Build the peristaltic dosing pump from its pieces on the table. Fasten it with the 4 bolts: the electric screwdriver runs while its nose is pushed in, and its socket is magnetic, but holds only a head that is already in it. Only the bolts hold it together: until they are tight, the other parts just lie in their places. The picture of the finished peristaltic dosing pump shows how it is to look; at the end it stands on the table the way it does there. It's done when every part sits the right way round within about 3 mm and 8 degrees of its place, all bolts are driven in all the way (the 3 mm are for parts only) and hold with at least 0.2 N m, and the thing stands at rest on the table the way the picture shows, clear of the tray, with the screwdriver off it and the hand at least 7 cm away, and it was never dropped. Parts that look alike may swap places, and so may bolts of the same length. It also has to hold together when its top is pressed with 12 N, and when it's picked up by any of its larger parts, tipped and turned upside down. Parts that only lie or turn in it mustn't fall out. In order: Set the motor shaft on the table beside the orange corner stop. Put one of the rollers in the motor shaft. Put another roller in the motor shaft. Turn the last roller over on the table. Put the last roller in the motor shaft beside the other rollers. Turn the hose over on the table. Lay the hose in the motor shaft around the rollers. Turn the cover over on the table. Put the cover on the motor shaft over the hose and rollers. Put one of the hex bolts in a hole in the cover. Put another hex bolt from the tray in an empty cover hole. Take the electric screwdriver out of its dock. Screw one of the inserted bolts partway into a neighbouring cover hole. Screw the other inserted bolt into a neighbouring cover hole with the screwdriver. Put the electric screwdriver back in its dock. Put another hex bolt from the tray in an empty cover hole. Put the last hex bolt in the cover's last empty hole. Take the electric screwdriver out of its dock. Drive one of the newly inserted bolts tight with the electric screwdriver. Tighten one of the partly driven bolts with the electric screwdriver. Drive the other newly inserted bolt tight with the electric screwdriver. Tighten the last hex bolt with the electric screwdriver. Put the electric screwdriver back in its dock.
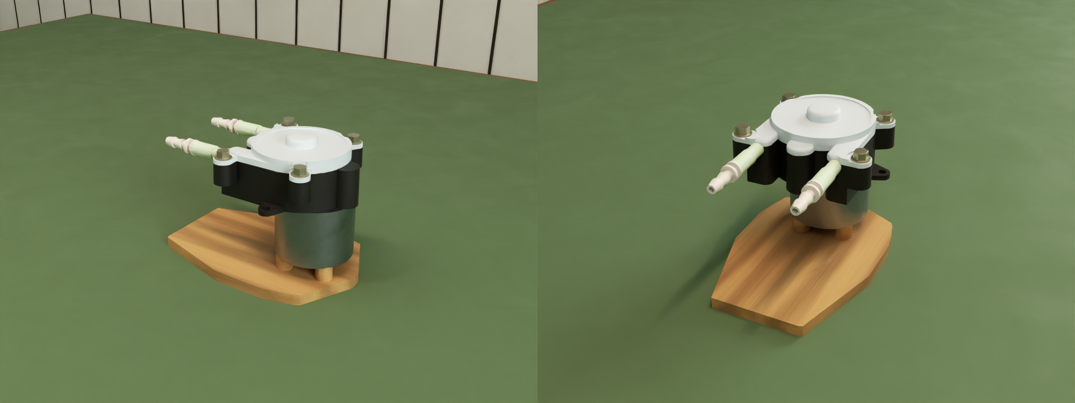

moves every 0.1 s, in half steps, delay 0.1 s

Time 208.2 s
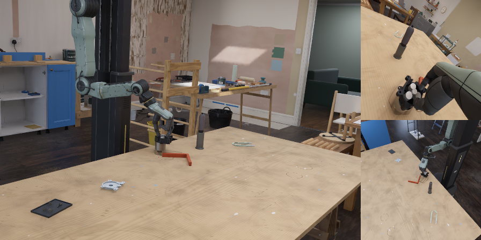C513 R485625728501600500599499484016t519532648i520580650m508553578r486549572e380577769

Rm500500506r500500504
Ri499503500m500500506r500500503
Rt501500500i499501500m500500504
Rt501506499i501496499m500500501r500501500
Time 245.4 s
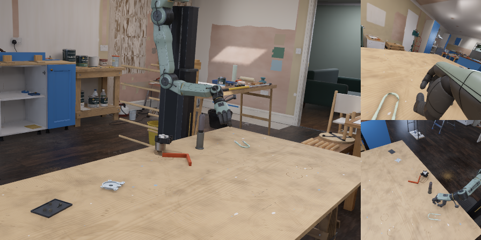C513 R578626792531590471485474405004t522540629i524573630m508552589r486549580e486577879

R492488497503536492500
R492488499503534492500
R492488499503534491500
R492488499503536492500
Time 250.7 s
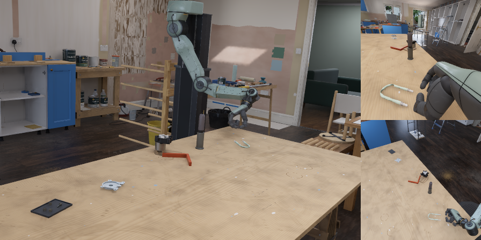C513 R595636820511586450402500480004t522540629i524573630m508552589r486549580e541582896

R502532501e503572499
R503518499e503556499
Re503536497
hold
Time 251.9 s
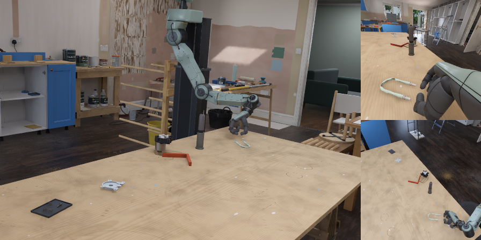C513 R598644818510586450402500481004t522540629i524573630m508552589r486549580e544593895

R522500476
R514502484
R507500492
hold
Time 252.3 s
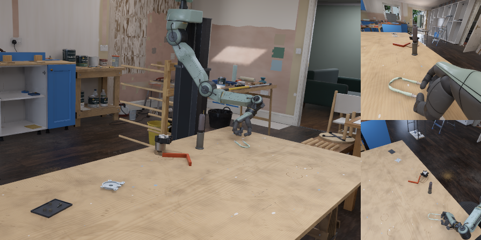C513 R602644813509586450402500481004t522540629i524573630m508552589r486549580e550587890

R499498502500502500500
R499500502
hold
hold
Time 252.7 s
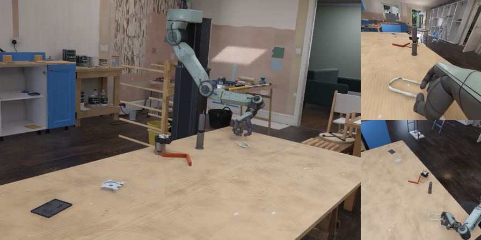C513 R602644813509586450402500482004t522540629i524573630m508552589r486549580e550587890

hold
hold
R500500500
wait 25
R501504496500498500500
R503518486501494498500
R504528482501492498500
R503532486
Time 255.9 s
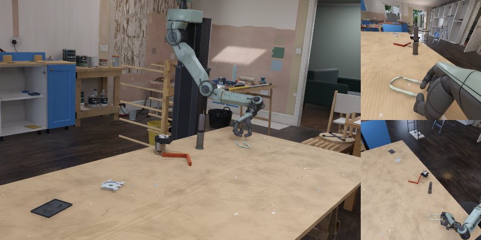C513 R602646812510586451402500480004t522540629i524573630m508552589r486549580e550586889

R502526494500498500500
R501512498
hold
hold
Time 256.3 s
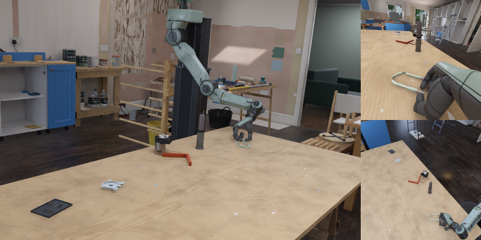C513 R603651810511586451403500478004t522540629i524573630m508552589r486549580e552585888

hold
R500500500
R499502502
R499504502
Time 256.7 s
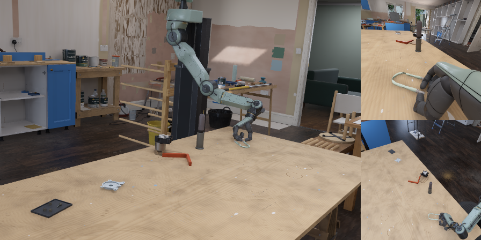C513 R603651810512586451403500478004t522540629i524573630m508552589r486549580e551585888

hold
R500502500
R500504500
hold
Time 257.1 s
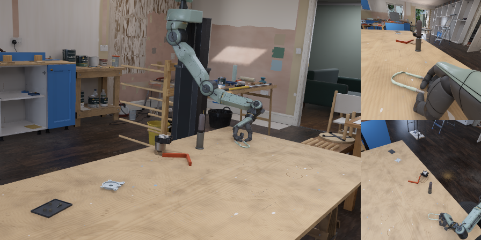C513 R603652810512586451403500478004t522540629i524573630m508552589r486549580e551585888

R499502502
R497504501
R498506499
R500500500
Rt499499500
hold
Rt499499500
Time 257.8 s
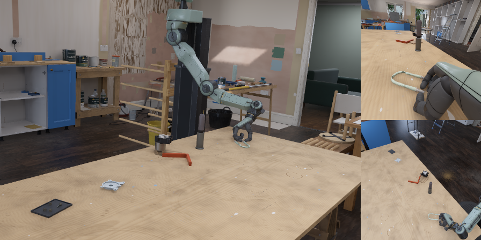C513 R603652810512586451403501478004t523540629i524573630m508552589r486549580e552585888

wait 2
Rt499503500i500497500
Rt500505500i500495500
R498500499
Ri501495500
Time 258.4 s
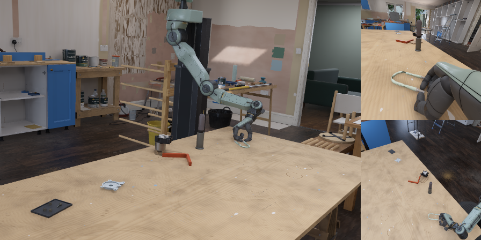C513 R603652810512586451403501478000t522543628i524570631m508552589r486549580e552585888

Rt500503500i501495500
Ri501495500
Rt500500499i500499499
Rt500502498i500498498m500500498r500500498
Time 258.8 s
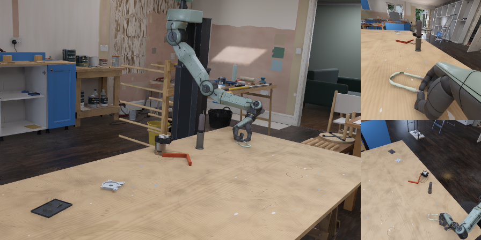C513 R603652810512586451403501478000t522544629i525566631m508552589r486549580e551585888

Rm500500496r500500496
Rt500504499i500497499
Rm500500496r500500496
Rm500500496
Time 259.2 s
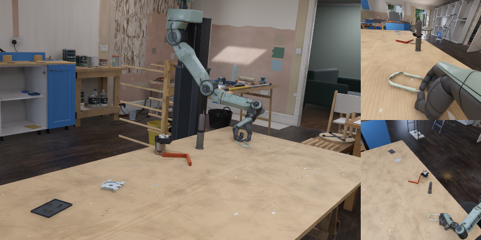C513 R603652810512586451403500478000t522545628i525566631m508552585r486549576e551585888

Ri501496498r500501497
Rt501504498i501495498m500500497
R500496500m500501497r500501497
R500476500500498500500
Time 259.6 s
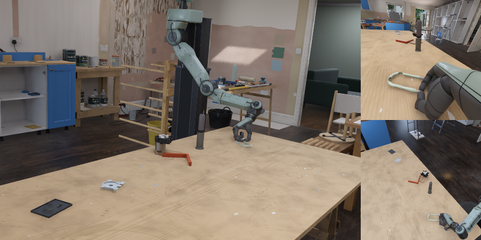C513 R603652810512586451403500478000t522545628i525566631m508553581r486550573e551585888

R498458499501496503500t501505498i501495497m500501497r500501497
R492458499506488513500t501506498i501494497
R486468497508480520500m500500497r500501498
R485478494509476522500t501506497r500501498
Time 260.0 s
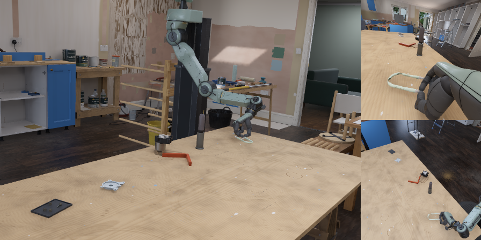C513 R602645810509589455404495471000t522545629i525566631m508554578r486551569e549587889

R485484494510474525500
R484484496510474525500
R486484497510476525500
R486484497508476524500
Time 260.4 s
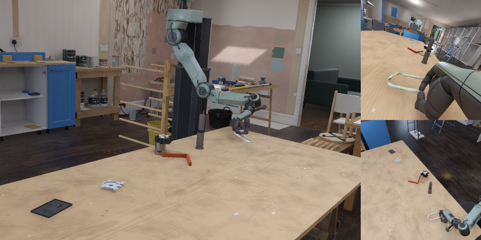C513 R598641809501593463414481452000t522545629i525566631m508554576r486551568e546590890

R486484497508474524500
R487484495510474525500
R486484493510474525500
R485486494510476525500
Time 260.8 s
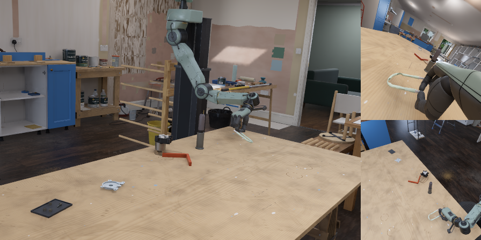C513 R594637808489594469430471435000t522545629i525566631m508554576r486551568e544592891

R487484495509476522500
R487484495509474522500
R487484495510474525500
R486486497510474525500t502506497
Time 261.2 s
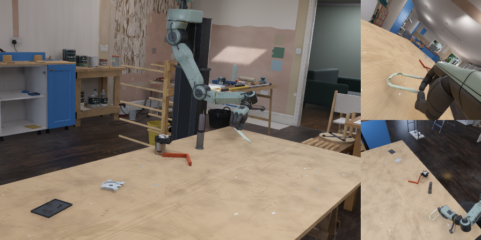C513 R591633807477594473451465420000t522545629i525566631m508554576r486551568e541594892

R486486497508474524500
R487486495508476524500
R487484495511476523500
R484484496511474523500
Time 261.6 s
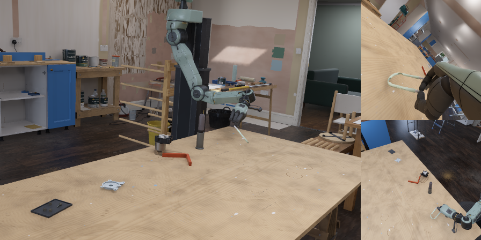C513 R587630807465590474474464410000t522545629i525566631m508554576r486551568e538596893

R484484496510474525500
R487484495510474525500
R488484498511476523500
R486484497509476522500
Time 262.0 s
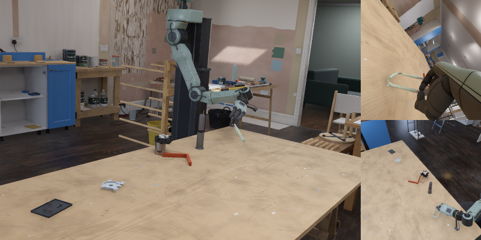C513 R583626805453584473499469405000t522545629i525566631m508554576r486551568e534598894

R487484495508474524500
R486486497510474525500
R486486497510474525500
R487486495511476523500
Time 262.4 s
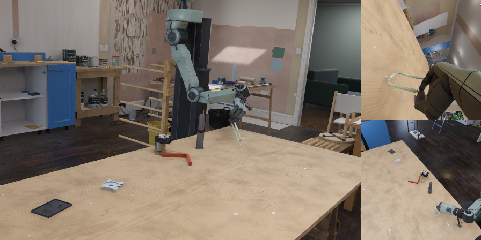C513 R580622804444577469523478405000t522545629i525566631m508554576r486551568e531599896

R489486496511476523500
R486486497510474525500
R488488498507476526500
R497494501502482529500
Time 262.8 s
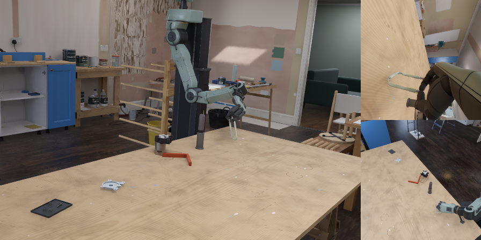C513 R577619803436568463544492411000t522545629i525566631m508554576r486551568e528601896

R506500507495488530500
R515508510488494532500
R523514513484498532500
R525516513482500532500
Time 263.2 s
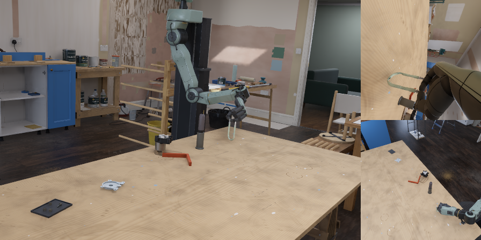C513 R579619804426549455552499414000t522545629i525566631m508554576r486551568e530600898

R520516514482500532500
R519516513483498530500
R517518511483498528500
R514518507488500521500
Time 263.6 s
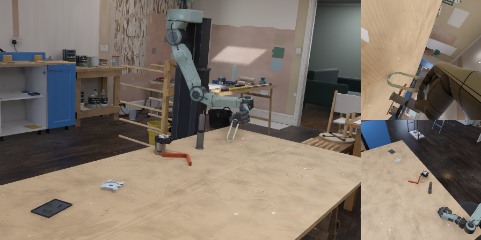C513 R583622807417523449552499415000t522545629i525565631m508554576r486551568e536598899

R509520505493500512500
R503512503
hold
hold
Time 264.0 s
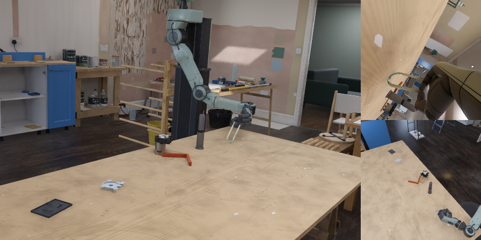C513 R585624808416514448552499415000t522545629i525565631m508554576r486551568e540595898

R496506499500500500500
hold
hold
hold
R502508501503500499500
